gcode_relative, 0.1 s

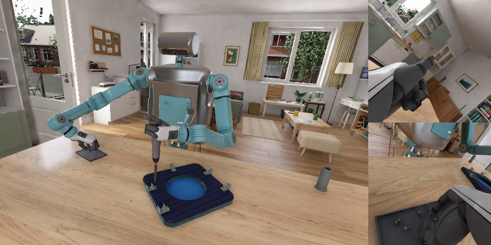R 412 -362 19, -26 -6 -96, -34 94 3, 0, tips 18 39 106, 19 52 108, 7 44 67. L 562 32 279, -1 -100 10, -100 0 -5, 0, tips 66 -95 79, 22 -33 67, 5 -29 62. Base. Camera 1108 356 497, -91 -27 -30, -31 95 7

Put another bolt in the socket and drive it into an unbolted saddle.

G4 P0
